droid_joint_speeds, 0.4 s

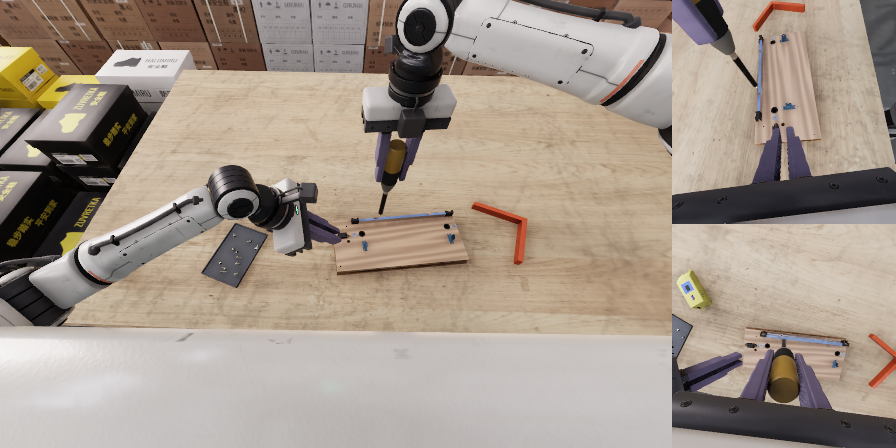R joints 87 25 -86 87 87 -93 58, 494 -101 199, -1 0 -100, 8 -100 0, 34. L joints 36 35 -58 112 55 -66 159, 418 11 79, 19 -54 -82, -98 -18 -10, 10. Torso joints 398. Base. Camera 139 1 591, 52 1 -86, 1 -100 0

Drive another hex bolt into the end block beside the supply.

[-0.08, -0.07, -0.03, -0.11, -0.07, 0.08, 0.12, 0.81, 0.21, 0.31, -0.03, 0.05, 0.19, -0.47, -0.22, 0.92, 0.007, 0.000, 0.000, 0.000]
